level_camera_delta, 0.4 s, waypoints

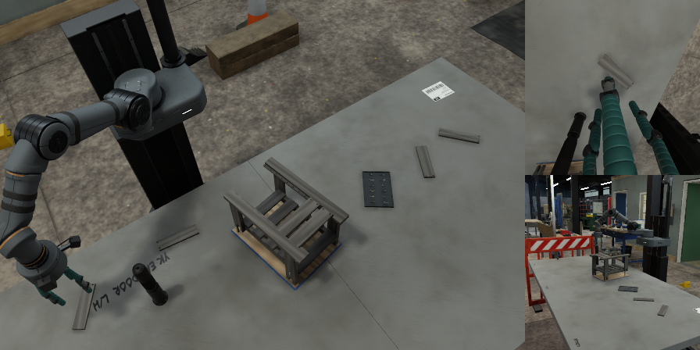R -624 1096 457, 2 100 0, -100 2 7, 71. Base. Camera 1242, -7 80 60, 100 8 0

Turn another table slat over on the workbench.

R459571499500491502500 B500500500
